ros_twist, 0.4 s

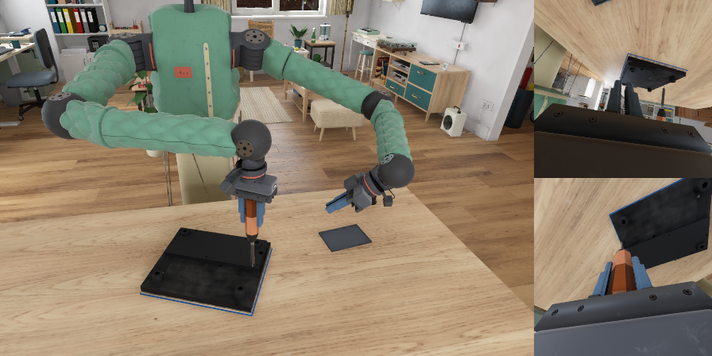R 872 114 248, 0 0 -100, -53 -85 0, 31. L 779 357 187, -32 -65 -69, 91 -41 -5, 8. Base. Camera 1530 20 758, -84 17 -51, 19 98 1

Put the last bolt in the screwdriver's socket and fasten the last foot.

right_twist: {linear: {x: 0.072, y: -0.076, z: -0.037}, angular: {x: 0.00, y: 0.00, z: 0.00}}
right_gripper: {position: 0.000}
left_twist: {linear: {x: 0.006, y: 0.119, z: 0.057}, angular: {x: 0.64, y: -0.26, z: 0.10}}
left_gripper: {position: 0.009}
cmd_vel: {linear: {x: 0.000, y: 0.000}, angular: {z: 0.000}}
